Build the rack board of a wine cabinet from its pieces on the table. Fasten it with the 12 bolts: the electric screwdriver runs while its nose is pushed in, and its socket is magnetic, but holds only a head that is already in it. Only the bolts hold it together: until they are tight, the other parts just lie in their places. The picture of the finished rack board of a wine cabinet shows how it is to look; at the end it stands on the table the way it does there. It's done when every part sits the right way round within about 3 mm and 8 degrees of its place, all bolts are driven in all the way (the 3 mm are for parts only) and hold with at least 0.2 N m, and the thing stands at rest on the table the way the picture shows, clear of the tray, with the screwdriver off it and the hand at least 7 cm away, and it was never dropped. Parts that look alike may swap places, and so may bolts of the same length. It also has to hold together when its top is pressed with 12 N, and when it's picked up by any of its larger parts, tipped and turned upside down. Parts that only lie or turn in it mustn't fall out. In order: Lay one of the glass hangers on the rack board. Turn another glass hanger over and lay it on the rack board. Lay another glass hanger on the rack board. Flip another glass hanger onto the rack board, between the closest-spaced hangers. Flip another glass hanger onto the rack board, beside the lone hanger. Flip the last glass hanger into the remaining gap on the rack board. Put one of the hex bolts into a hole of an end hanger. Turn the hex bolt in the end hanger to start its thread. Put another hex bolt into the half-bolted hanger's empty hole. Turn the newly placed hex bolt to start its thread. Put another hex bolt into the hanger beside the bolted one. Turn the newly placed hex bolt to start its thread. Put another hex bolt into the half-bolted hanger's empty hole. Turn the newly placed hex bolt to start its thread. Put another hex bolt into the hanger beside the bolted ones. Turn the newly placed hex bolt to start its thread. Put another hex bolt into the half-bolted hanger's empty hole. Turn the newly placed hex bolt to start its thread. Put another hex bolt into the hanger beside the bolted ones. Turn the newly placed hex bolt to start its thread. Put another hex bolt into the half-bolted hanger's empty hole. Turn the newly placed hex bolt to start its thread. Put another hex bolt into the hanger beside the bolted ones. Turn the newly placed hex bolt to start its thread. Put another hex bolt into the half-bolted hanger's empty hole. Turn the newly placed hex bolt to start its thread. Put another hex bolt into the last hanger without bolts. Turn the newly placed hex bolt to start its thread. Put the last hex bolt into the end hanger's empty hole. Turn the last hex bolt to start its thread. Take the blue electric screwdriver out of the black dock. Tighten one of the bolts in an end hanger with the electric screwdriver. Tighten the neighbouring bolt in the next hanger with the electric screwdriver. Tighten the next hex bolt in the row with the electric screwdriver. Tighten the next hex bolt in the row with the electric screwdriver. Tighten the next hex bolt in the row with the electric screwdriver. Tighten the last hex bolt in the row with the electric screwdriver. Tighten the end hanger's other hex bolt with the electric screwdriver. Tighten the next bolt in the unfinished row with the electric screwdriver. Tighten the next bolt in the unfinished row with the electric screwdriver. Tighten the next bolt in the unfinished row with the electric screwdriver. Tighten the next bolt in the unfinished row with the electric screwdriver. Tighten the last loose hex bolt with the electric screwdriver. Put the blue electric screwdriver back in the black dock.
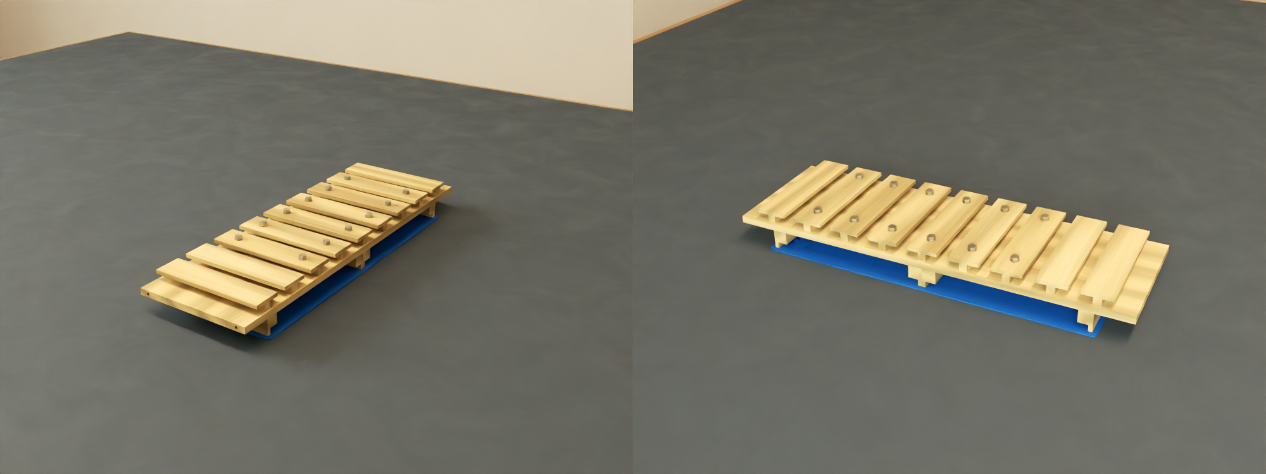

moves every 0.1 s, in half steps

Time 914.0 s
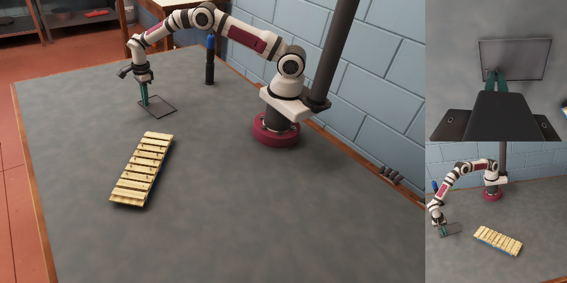C541 R440671506498600500556501417006

R500488500
R500472500500502500500
R497456501
R500440494503494497500
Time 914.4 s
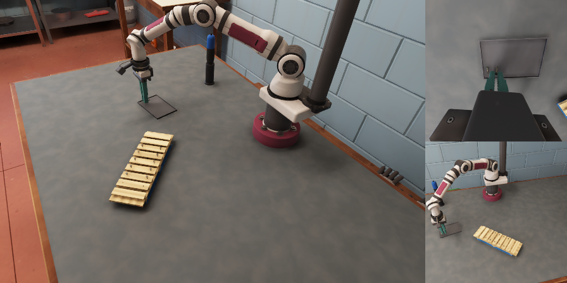C541 R440666506498600500555501416006

R505428482505480493500
R511430466509460487500
R513442454513440482500
R513454445516422476500
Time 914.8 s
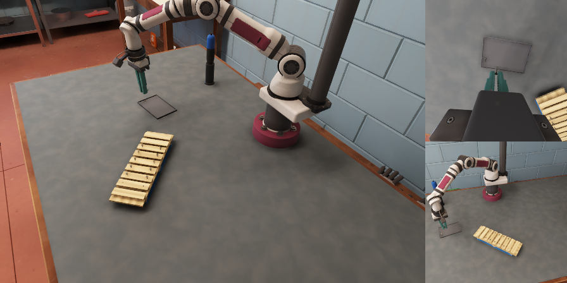C541 R442652500504600507574502433006

R510464442517410472500
R507472443518406470500
R506480445519406469500
R506486446519406467500
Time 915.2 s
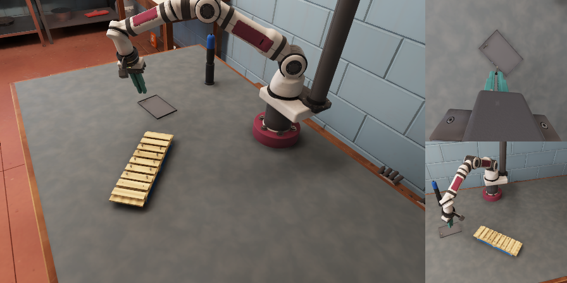C541 R443646489513596526599489492006

R503492448519408467500
R500496451520408465500
R496498449519408462500
R494500448520410460500
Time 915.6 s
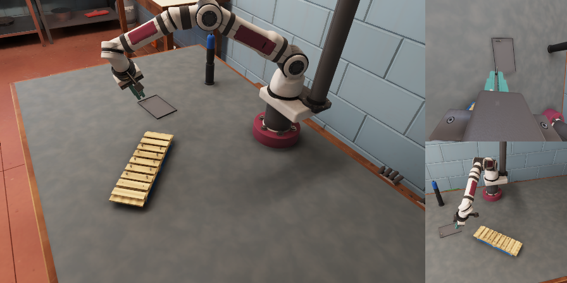C541 R443644479511587548578462550006

R490500447522414459500
R489500446525414458500
R488500442527416457500
R488500437528418455500
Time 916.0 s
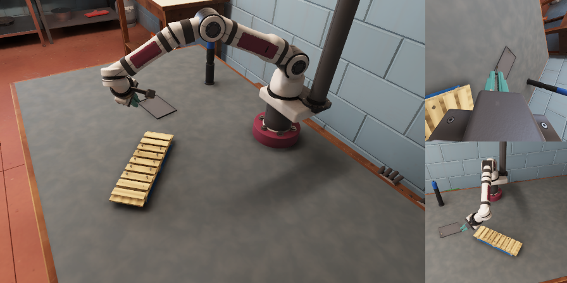C541 R441644467500575566523436573006

R488500436530418456500
R487500433532420455500
R487500428537422454500
R486500426541426456500
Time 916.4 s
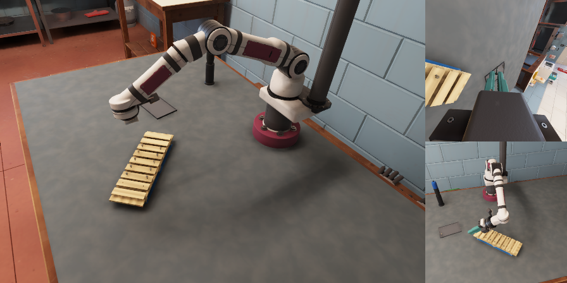C541 R438644453481561577462423551006

R487504422543428456500
R489502417547430456500
R491502411549432457500
R495504406553434458500
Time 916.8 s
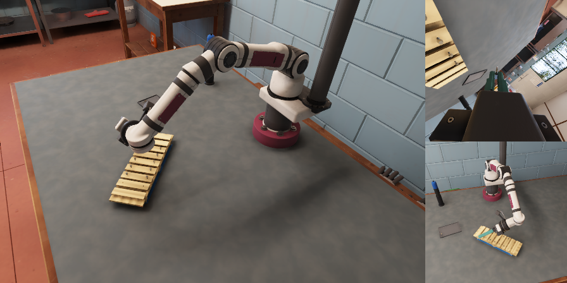C541 R435644436458544579425434497006

R499506403556438461500
R505510397559440465500
R512512391560442467500
R518516393560446472500
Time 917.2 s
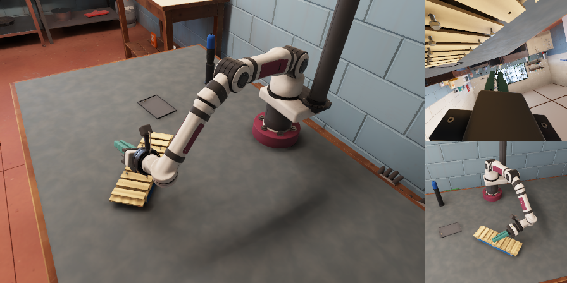C541 R437646414435526571425467443006

R519520400556452477500
R519524417547462484500
R516526437537472488500
R508530462522484493500
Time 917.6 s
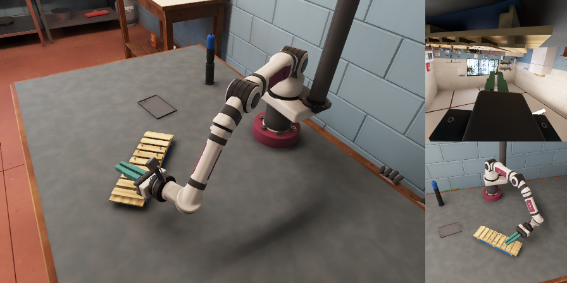C541 R441651397419513558442501418006

R504532484510492497500
R499528497
R498518499
R497510501
